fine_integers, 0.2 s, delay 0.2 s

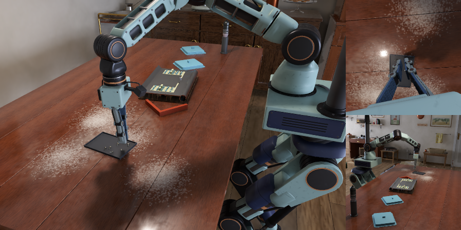R 506 289 62, -3 -1 -100, -20 98 -1, 10. Base. Camera 107 933 554, 30 -82 -49, -94 -34 0
50643,28899,6207,3049,-30977,131,999,0,0,0

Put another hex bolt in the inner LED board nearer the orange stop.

50379,28811,5510,6428,-30463,89,1000,7,-4,0
